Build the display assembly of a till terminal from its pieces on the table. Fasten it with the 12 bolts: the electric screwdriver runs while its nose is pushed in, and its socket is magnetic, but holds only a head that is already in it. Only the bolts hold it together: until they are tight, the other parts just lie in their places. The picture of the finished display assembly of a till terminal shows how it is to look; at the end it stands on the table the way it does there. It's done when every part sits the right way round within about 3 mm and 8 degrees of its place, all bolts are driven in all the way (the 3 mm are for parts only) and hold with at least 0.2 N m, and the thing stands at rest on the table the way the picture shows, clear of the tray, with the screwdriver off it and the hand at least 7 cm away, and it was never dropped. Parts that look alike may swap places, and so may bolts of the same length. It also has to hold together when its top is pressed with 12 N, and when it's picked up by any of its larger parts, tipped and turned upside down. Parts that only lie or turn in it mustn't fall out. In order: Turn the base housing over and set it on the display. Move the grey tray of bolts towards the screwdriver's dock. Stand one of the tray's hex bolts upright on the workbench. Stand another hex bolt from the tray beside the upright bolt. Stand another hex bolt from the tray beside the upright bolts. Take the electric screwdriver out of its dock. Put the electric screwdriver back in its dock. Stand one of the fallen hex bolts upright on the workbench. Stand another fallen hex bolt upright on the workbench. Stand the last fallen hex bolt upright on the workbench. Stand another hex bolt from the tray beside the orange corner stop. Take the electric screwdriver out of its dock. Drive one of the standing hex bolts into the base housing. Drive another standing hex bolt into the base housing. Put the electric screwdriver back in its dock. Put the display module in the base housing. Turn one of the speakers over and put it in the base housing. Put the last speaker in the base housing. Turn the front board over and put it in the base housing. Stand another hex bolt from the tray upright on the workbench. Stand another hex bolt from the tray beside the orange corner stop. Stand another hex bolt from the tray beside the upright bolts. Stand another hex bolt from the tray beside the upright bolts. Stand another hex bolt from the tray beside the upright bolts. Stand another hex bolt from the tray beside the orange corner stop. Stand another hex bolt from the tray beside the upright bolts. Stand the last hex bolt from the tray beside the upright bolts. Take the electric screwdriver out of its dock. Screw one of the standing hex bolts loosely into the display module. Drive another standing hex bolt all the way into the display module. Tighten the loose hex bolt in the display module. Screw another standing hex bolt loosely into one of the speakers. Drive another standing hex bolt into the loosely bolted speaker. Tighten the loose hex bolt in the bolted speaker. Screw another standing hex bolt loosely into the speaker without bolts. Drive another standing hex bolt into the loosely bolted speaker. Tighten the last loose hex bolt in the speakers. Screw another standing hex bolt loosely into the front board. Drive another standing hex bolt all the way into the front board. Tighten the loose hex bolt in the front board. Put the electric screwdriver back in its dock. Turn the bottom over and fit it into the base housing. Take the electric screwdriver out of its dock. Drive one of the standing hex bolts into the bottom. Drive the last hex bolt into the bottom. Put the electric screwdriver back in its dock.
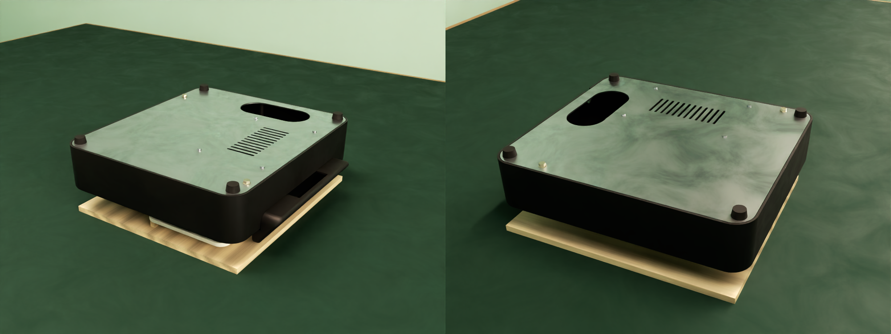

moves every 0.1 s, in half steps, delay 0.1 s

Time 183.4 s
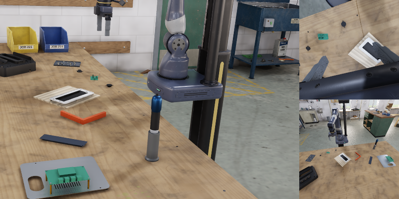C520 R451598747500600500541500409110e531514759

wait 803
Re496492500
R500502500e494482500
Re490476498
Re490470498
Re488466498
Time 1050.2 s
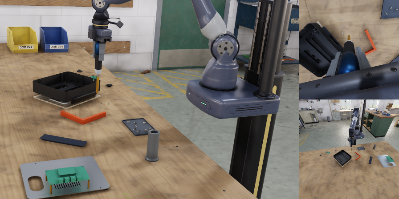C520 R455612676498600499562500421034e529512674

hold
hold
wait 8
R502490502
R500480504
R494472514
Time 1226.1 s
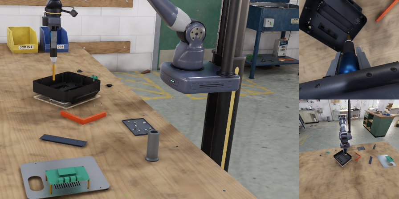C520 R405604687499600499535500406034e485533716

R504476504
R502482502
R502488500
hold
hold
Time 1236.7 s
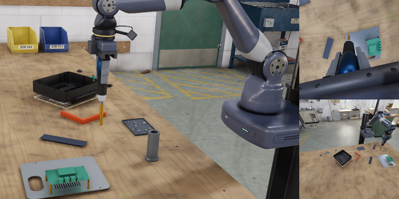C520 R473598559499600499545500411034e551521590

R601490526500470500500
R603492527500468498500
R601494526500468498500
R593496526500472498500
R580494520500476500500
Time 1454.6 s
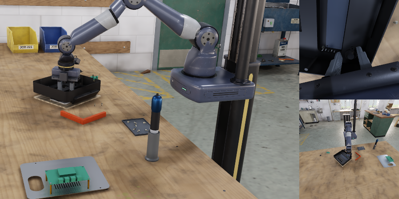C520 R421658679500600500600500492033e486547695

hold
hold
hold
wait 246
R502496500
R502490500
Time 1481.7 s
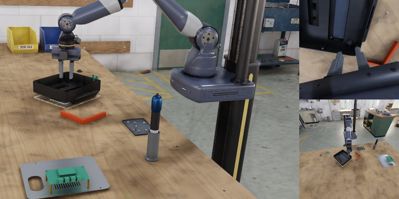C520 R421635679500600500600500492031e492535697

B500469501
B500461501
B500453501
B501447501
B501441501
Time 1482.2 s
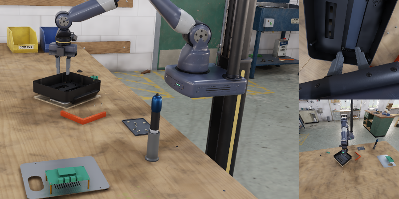C520 R414635695500600500600500493031e485535714

B500436501
R500498502 B500434501
B500434501
B500434502
B501434502
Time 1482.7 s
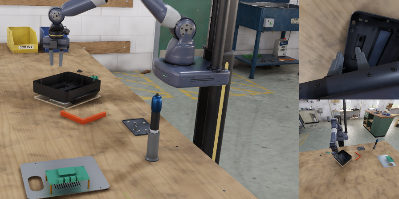C520 R399635727500600500600500493031e471535745

B501437501
B500443501
R504498498 B500447501
B500454501
B500462501
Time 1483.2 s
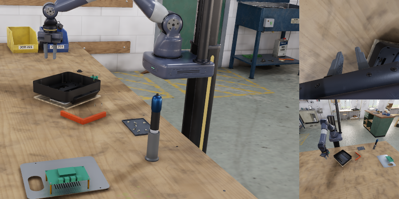C520 R387635754500600500600500494031e457535775

B500471501
B501481500
B501491500
hold
hold
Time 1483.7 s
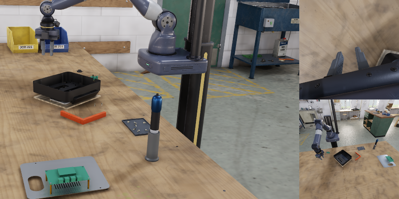C520 R380636769500600499600500494031e451535787

hold
hold
hold
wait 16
R504498506500496500503
R510498514500492500500
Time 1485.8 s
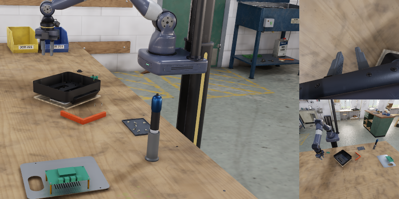C520 R380635768500600500600500494031e451535787

R523496531500482500509
R539496549500468500500
R550498567500458500513
R558504577500452500500
R560504583500448500516
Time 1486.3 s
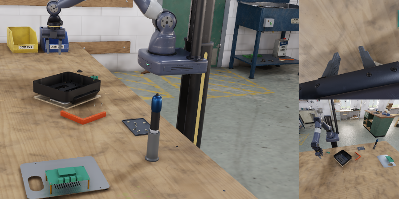C520 R388635779500600500598500517052e456528793

R560502587500446500500
R560502587500446500515
R562502586500446500500
R558504579502450500512
R550508567502458500500
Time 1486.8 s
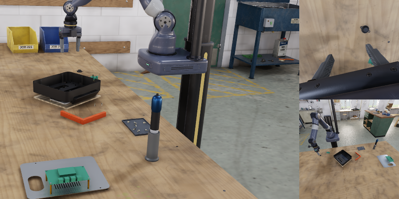C520 R404637802500600499578501563079e464518804

R537510551500468500500
R523510531500480500500
R512508514502490500500
hold
R502500500500500500505
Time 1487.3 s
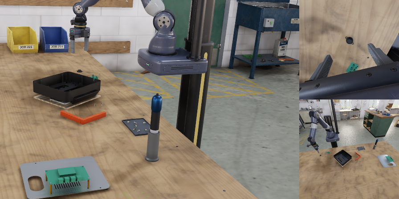C520 R413639814499600500559500581088e467515810

hold
hold
R502500500500500500497
hold
hold
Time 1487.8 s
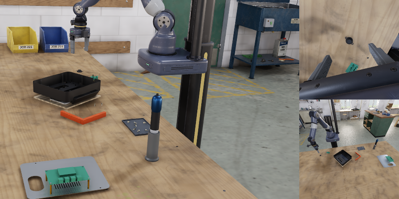C520 R413639814499600500558500581090e467515810

R500498500
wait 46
R502502500500500500496
R502508500
R504516500500500500489
R504526502
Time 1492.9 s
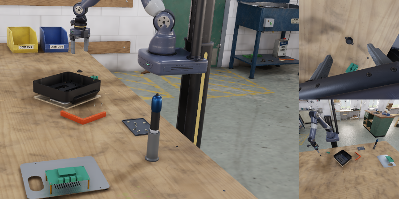C520 R413640814500600500558500581086e467516810

R502536502500500500487
R500544500
R498550500500500500484
R500552500500498500500
R502550500500498500487
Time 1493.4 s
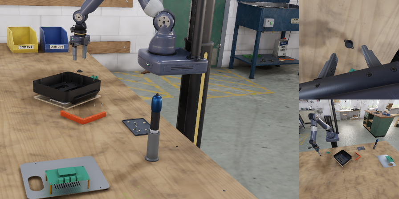C520 R413651814500600500558500581056e460522811

R502544500
R500534500500500502496
R500522500
R502512500500500500500
hold
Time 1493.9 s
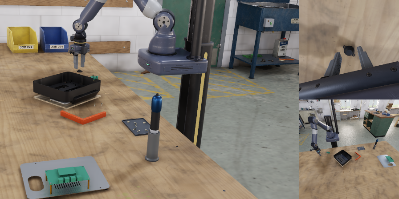C520 R413662814500600500558500582040e454529811

hold
hold
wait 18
R500502500500500500503
R500506500
R500508500500500500494
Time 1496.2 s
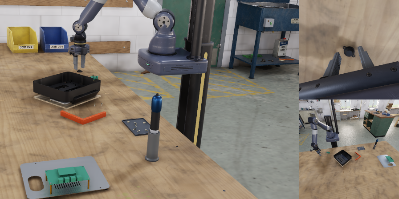C520 R413663814500600500558500582043e453530811

R500508500
R500508500
R502508498
R502508498
R502506500
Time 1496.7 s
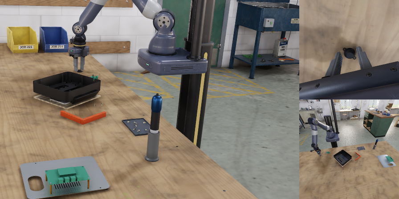C520 R413665813500600500558500582037e452531811

R502504502500500500503
R502504502
R500504502500500500496
R500504500
hold
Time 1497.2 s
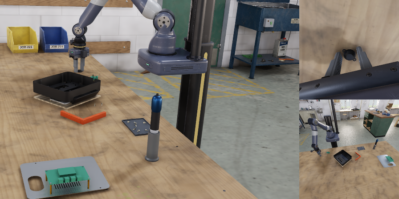C520 R413667814500600500558500582036e451533811

R502502500
R502498500
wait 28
R500498502
hold
hold
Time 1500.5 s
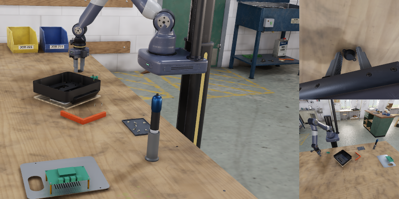C520 R413667814500600500558500582036e451533811

hold
hold
hold
hold
hold
hold
hold
hold
hold
hold
hold
hold
R502498500500500500464
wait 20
R502496500
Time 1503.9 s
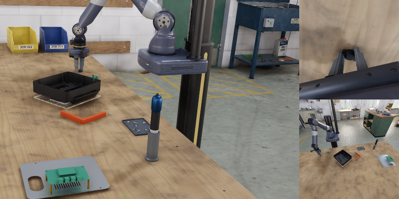C520 R413667814500600500558500582027e451533811

R502492500
R502484500
R502474500
R502456500
R504440502
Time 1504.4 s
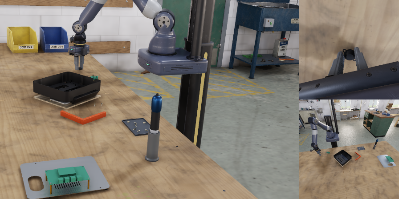C520 R413662814500600500558500582027e453530811

R508430496500496500500
R510430482500492500500
R517442460500488500500
R521460441500480500500
R524478423500474500500
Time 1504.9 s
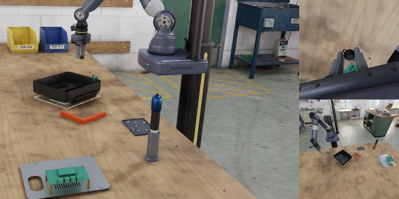C520 R415646809500600500553500585027e464518808

R526494407498470500500
R528502401498468498500
R528504401500468500500
R528502403500468500500
R526498403498468500500
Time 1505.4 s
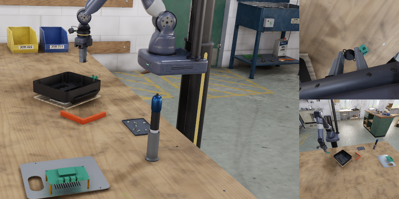C520 R423644781500600501524499597027e468515794

R526496399498468500500
R530498399498468498500
R532500399500468498500
R532502401500468500500
R532500399498468500500
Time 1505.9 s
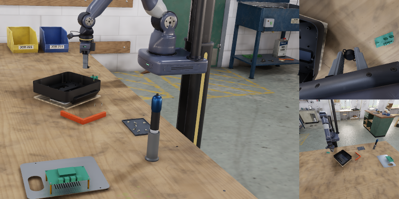C520 R431644753500600501493499600027e473516779

R530498399498468500500
R528498403498468500500
R528502405498468500500
R526504411498470500500
R526504419500474498500
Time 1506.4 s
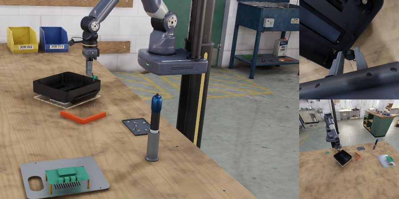C520 R439645725500600501463499593027e478520764

R520502436500480500500
R513502460498486500500
R506500482
hold
R500498502500500500500
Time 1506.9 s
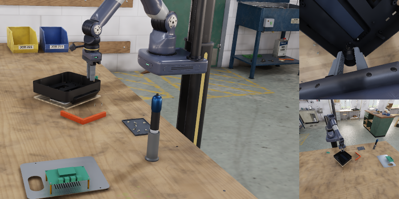C520 R442646713500600500451500587027e480525756

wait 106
R502500504
R504500506
R506508506
R506522504
R506536504
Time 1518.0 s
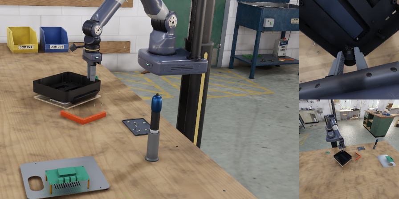C520 R443647713500600501451500587027e480525756

R504542504
R500538504
R500528504
R500518502
hold
